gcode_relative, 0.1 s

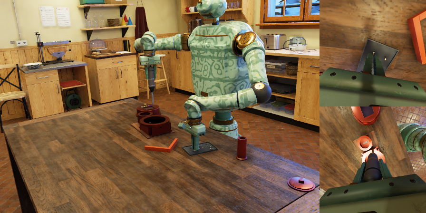R 380 -200 300, 0 0 -100, -95 32 0, 36. L 425 240 25, -1 0 -100, -11 -99 1, 7. Base. Camera 1233 1223 615, -51 -81 -29, -83 55 -6

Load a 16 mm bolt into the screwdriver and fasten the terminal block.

T1 G91 G1 X0.0 Y0.0 Z0.0 A0.0 B0.0 C0.0 S25.6
T2 G91 G1 X0.1 Y0.2 Z-1.9 A0.0 B0.0 C0.0 S8.6
